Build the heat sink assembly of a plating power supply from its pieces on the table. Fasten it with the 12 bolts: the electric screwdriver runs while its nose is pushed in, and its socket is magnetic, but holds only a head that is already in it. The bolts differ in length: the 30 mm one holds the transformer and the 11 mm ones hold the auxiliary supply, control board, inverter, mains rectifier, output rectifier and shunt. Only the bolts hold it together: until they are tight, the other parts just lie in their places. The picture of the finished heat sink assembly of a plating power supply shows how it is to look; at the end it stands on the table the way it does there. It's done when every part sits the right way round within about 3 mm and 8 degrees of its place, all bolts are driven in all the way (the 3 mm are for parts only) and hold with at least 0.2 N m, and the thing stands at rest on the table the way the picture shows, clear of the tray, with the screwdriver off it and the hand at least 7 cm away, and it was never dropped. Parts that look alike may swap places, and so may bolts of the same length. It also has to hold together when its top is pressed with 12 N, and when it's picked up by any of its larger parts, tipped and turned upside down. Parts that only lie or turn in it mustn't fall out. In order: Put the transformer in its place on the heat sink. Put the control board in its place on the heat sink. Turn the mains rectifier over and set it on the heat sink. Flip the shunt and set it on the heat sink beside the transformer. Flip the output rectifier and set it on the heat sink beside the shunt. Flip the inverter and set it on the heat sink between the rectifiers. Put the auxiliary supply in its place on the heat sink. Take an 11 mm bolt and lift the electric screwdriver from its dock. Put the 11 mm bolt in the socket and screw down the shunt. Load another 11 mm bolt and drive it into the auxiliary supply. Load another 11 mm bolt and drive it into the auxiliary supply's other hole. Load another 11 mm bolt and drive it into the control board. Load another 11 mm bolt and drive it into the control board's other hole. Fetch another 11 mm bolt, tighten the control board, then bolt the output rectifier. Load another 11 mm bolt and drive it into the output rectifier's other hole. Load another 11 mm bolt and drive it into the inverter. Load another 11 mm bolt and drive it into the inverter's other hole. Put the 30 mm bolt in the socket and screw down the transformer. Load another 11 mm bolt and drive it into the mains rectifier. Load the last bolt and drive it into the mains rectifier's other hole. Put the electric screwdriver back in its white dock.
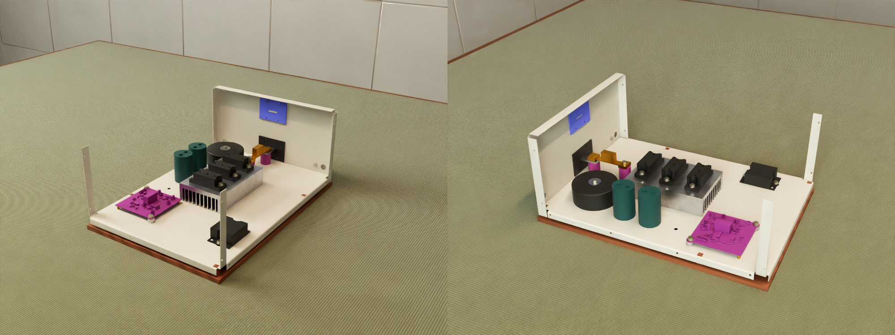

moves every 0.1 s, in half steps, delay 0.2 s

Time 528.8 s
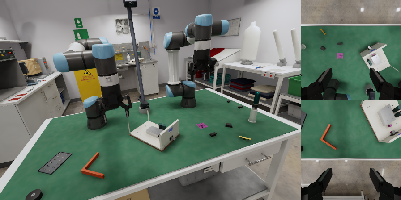C522 R454576387500600500596500529085 L560555439500600500404500470086

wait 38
R500488500 L500488500
R499472498 L500470500
R492468497 L501472502500496500500
R482480494500498500483 L504490507500492500460
R461504489 L506516513500482500460
R438528480500496500500 L507542520500472500460
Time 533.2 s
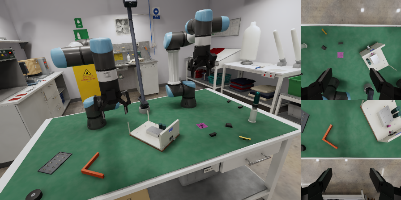C522 R452571386500600500596500530085 L560550439500600500405500468084

R422544475500494500500 L510560523500466500474
R420546475500494500500 L513564524500464500500
R418546473500494500500 L515564527500464500500
R416550470498494501500 L516562528500464500500
R416554470500494503500 L515562529499464498500
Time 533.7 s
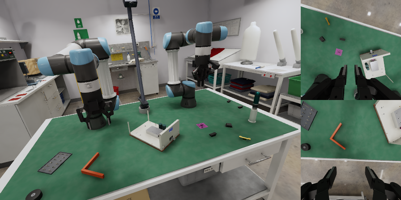C522 R434580381501600501594499534068 L563564445499600501418500443018

R417556472500494503500 L515564532499464498500
R420552472498494501500 L515566532500464500500
R421550473498492501500 L515564529500464500500
R418552473498494501500 L518568527499462498500
R417554472498494501500 L518570527499462498500
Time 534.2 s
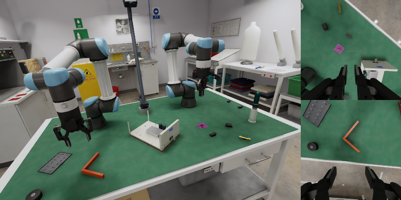C522 R411594373500600501592499540068 L568582453499600501442500418018

R418554470498494501500 L518572527502464499500
R418554470500494500500 L516572528502464499500
R420552472500494500500 L515568529499464498500
R420550472498494501500 L513562531499464498500
R420550472498494501500 L514562528500464500500
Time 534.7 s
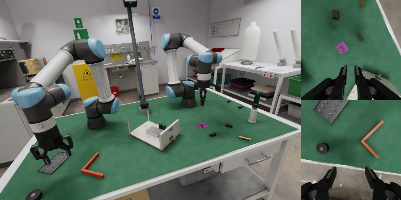C522 R389609365501600501589499545068 L572601460500600501474501403018

R418552473498494501500 L512568526500464500500
R421556473498494501500 L513574524499464498500
R424560476498494501500 L513580524499464498500
R435560480498494501500 L513582524500466500500
R450554482498496501500 L511576519500472500500
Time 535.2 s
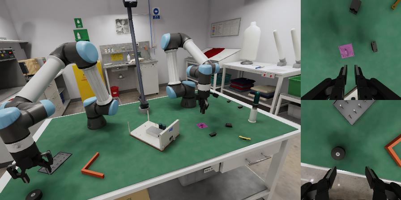C522 R367624358501600500586499550068 L576620468500600500509500400018

R470546489 L506562513499482498500
R486536496 L500544506499492498500
R496524498498498501500 L498528501
R499516498 L500516500
R500510500 L500508500
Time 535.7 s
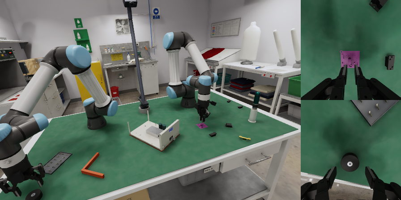C522 R357636355501600500585499553068 L578637471499600500527500404018

hold
hold
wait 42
R500508500 L504506505
R499522498 L508514509500498500500
R499526498 L508518509
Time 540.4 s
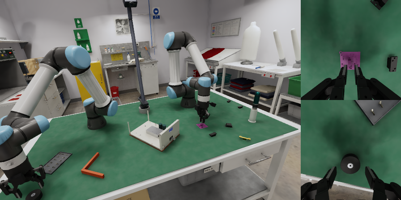C522 R357638355500600500585500553068 L578639471500600500527500404018

R499520498501500502500 L504518505
R500512500 L503514500
R500510500 L502510499
L500506500
R500504500500500500460 L498504501
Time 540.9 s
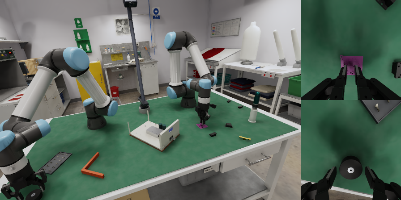C522 R357643355500600501585500553068 L579643473500600500527500404018

R500502500500500500460 L500504500
R500502500500500500460 L500504500
R500502500499500498490
R500500500499500498490 L500502500
R500500500500500500490 L500502500
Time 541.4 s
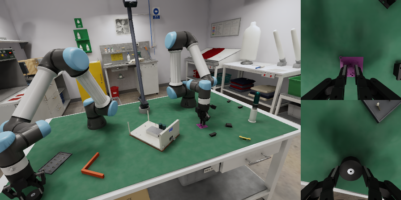C522 R357644355499600500585500553054 L579644473500600500527500404018

L500502500500500500482
R500496500 L500500500
R500486500
R500476500
R500472500
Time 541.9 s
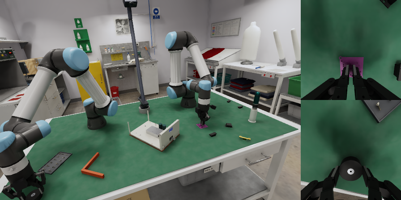C522 R357644355500600500585500553054 L579644473500600500527500404007

R500480500
R500490500
L500494500
L500486500
L500478500
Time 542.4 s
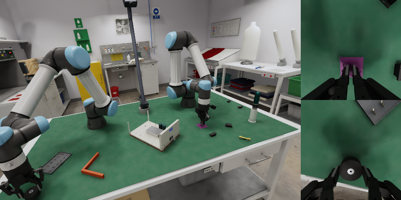C522 R357639355500600500585500553054 L579644473500600500527500404007

L500472500
L500478500
hold
hold
hold
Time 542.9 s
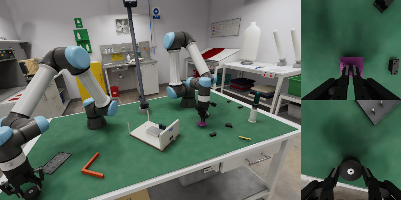C522 R357639355500600500585500553054 L579639473500600500527500404007

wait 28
L500498500
L496484501500504500500
L491468502500510500500
L483466502502520499500
L476474503502530499500
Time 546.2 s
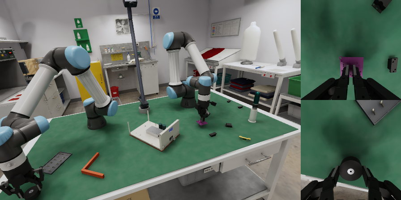C522 R357639355500600500585500553054 L579637473500600500525500403007

L472482501500536500500
L470484499501538502500
L469488501501538502500
L470492502501538502500
L471494504498536501500
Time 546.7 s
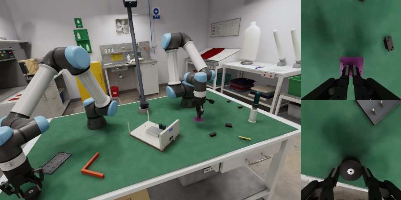C522 R357639355500600500585500553054 L572630473501600500495500400007

L470494505498538501500
L470496505500538500500
L469496503501538502500
L469496501501538502500
L469494498500536500500
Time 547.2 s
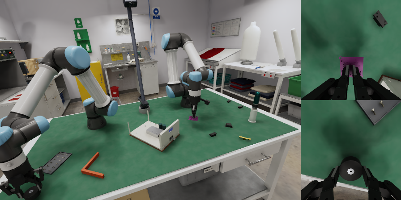C522 R357639355500600500585500553054 L563629475500600500460500409007

L469494498500538500500
L470494499500538500500
L470496502498536501500
L469498501500538503500
L470498499501538502500
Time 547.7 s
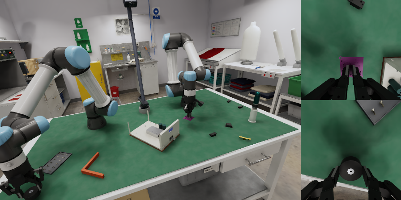C522 R357639355500600500585500553054 L555628474501600500430501429007

L472496501500538500500
L469496501500538500500
L469496501500538500500
R500500500 L470496502500536500500
L470496502500536503500
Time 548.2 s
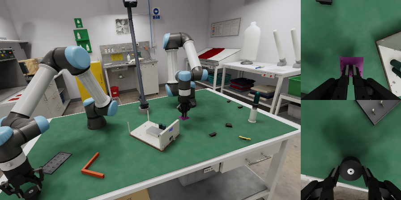C522 R357639355500600500585500553054 L546627475501600500409501459007

L470496502500538503500
L470496502500538500500
L470496502500538500500
L470498502500538500500
L470498502500536500500
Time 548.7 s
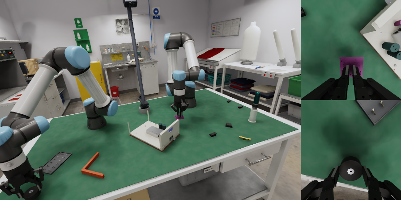C522 R357639355500600500585500553054 L538626475500600500400500493007

L470496502501536502500
L472496501500538503500
L470498499498538501500
L469498501500536500500
L470496502500538500500
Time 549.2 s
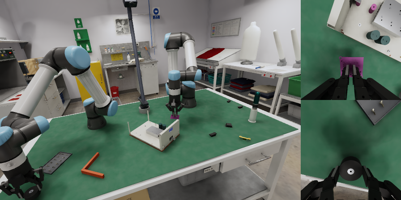C522 R357639355500600500585500553054 L530625476500600500404500529007

L473496502500538500500
L473498502500538500500
L470498502501536502500
L467496502500536503500
L469496501498538501500
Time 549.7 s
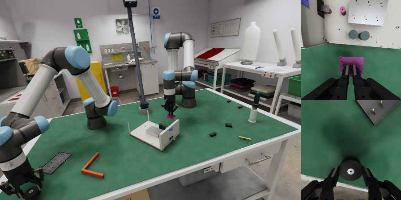C522 R357639355500600500585500553054 L522624476501600500421500561007

L469496501500538500500
L469496501500538500500
L472496501500538500500
L469496501500538500500
L467498502501536502500
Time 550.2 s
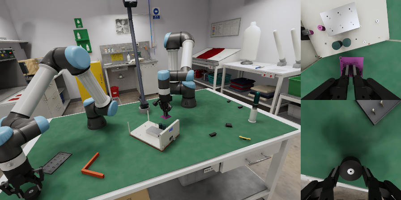C522 R357639355500600500585500553054 L513623477501600500448500585007

L470498502501536502500
L472496501498538501500
L470498502498538501500
L470500502500538500500
L470500502500536500500
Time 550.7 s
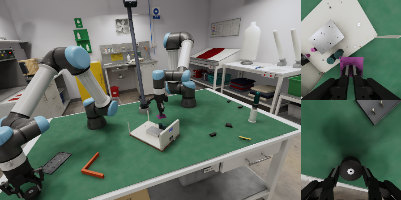C522 R357639355500600500585500553054 L505622477500600500481500598007

L472500501500536500500
L472500501500538500500
L472500501501538502500
L469500501500538503500
L469502501498538501500
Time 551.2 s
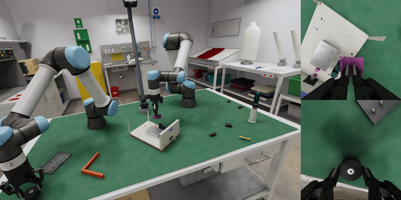C522 R357639355500600500585500553054 L497622477501600500517500599007

L469506501500538500500
L472510501500536500500
L473514502500536500500
L473518502498534501500
L480530501498526501500
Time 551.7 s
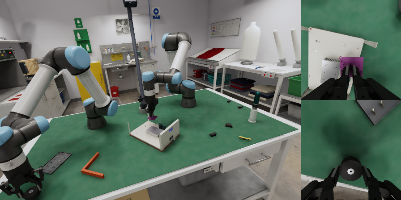C522 R357639355500600500585500553054 L488624478501600500550500586007

L490542501501516502500
L496546501
L498540501
L500530500
L500520500
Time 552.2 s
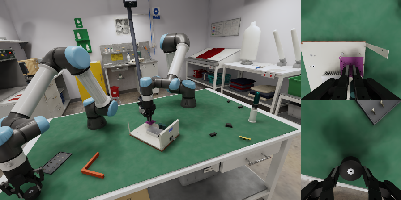C522 R357639355500600500585500553054 L485633478500600500565499576007

L500510500
hold
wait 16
L499502498
L497506500
L497506500
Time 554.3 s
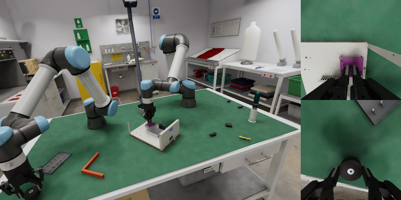C522 R357639355500600500585500553054 L485637478500600500565500576007

L500504500
L500502500
L500502500
L500502500
L500504500
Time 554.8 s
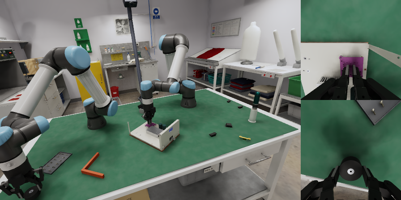C522 R357639355500600500585500553054 L484639478500600500565500576007

hold
hold
hold
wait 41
L500500500500500500514
R504486502 L500500500500500500507
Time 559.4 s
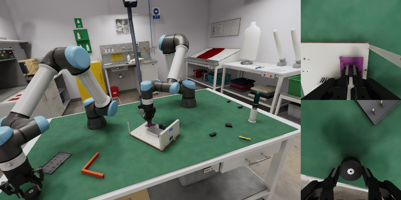C522 R357639355500600500585500553054 L484639478500600500565500576007

R510470505
R522456513500498500500
R537456524
R553458533500496500500
R565468541502494499500 L500498500
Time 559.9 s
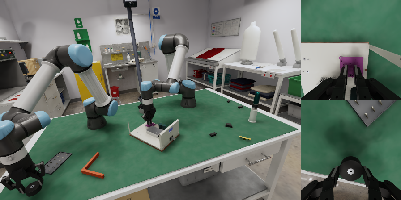C522 R360632357500600500584500554054 L484639478500600500565500576014

R575474543502494499500 L500482500
R579478545503494500500 L500462500
R578478544500494500500 L507438496500494500500
R575476543500494500500 L519422491500486500500
R575476543502494499500 L529428488500478500500
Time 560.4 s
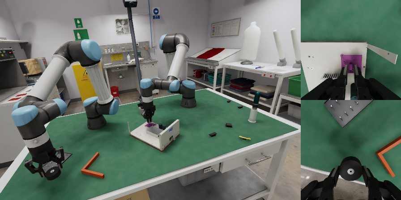C522 R380624368500600501581500558054 L484633478500600500564500577014

R578478546502494499500 L535444485502472499500
R579480548502494499500 L542460484502468499500
R579480545500494500500 L547470483502464499540
R578482546502494499500 L549480484502464499540
R577484549502492499500 L549486484502464499536
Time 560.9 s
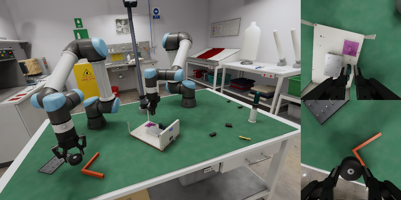C522 R401618381499600500578500563054 L494617474500600500543500590015

R579482548 L550488481500462500500
R578478546502494499500 L550490481499462498500
R578478546502494499500 L550494481500464497500
R575480543502494499500 L547498483502464499500
R576482545502494499500 L548500485500462500500
